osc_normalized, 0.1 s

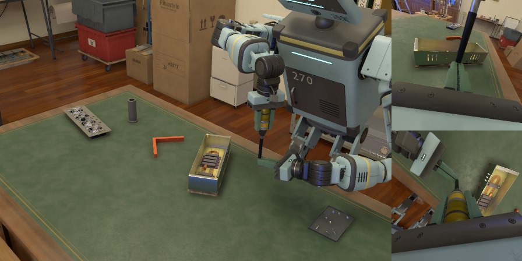R 499 52 252, 0 0 -100, 89 -45 0, 33. L 497 62 115, 17 -97 -18, -98 -17 0, 2. Base. Camera 1550 775 918, -62 -62 -48, -71 70 2

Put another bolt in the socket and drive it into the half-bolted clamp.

[0.004, 0.007, -0.001, 0.000, 0.000, 0.000, 0.99, 0.000, 0.000, 0.000, 0.000, 0.000, 0.000, 1.00, 0.000, 0.000, 0.000]
